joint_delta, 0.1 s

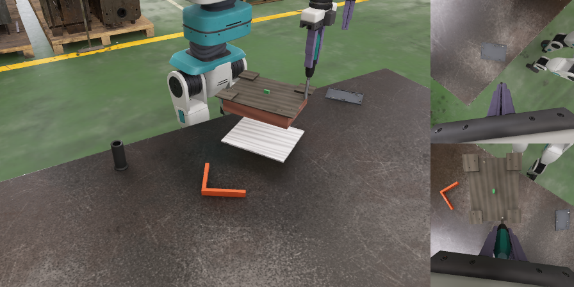R joints 102 9 -93 48 -81 97 -150, 597 -100 315, 0 0 -100, -16 99 0, 27. L joints 69 73 -55 110 -91 106 -15, 400 390 262, -1 1 -100, -76 -65 0, 2. Torso joints 404. Base. Camera 1230 -1032 802, -61 52 -59, 65 76 0

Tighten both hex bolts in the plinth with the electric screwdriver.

R501499500497500501499490 L500500500500500500500498 B500500500
